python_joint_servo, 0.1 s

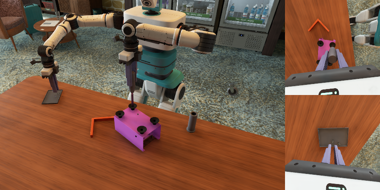R joints 86 63 -102 82 -89 75 80, 487 -433 61, 0 1 -100, -88 -47 0, 13. L joints 109 32 -91 103 -72 95 -13, 418 109 275, 0 0 -100, -100 -9 0, 32. Torso joints 347. Base. Camera 1131 640 837, -68 -44 -59, -55 83 0
right.servo_j([1.509, 1.104, -1.776, 1.427, -1.556, 1.309, 1.402])
right.gripper.move(0.013)
left.servo_j([1.909, 0.555, -1.589, 1.806, -1.255, 1.662, -0.223])
left.gripper.move(0.032)
torso.move(0.347)
base.move(0.000, 0.000, 0.000)

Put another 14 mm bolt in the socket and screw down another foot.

right.servo_j([1.508, 1.103, -1.776, 1.426, -1.555, 1.309, 1.401])
left.servo_j([1.904, 0.553, -1.592, 1.808, -1.259, 1.657, -0.220])
left.gripper.move(0.022)
